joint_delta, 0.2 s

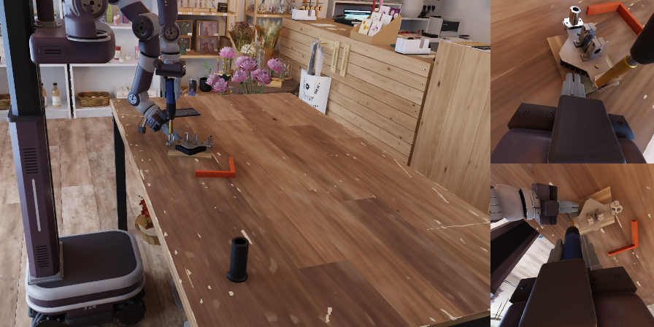R joints -12 16 55 103 19 4 -66, 330 -125 966, 3 3 -100, 87 -50 1, 35. L joints -40 86 35 76 -7 -72 -2, 363 -96 784, 55 -60 -57, -74 -67 0, 2. Torso joints 858. Base. Camera -26 -1707 1426, 35 84 -40, 93 -36 7

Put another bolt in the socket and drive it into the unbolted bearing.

R502497516483510508487489 L500500499500500504500504 B500500500
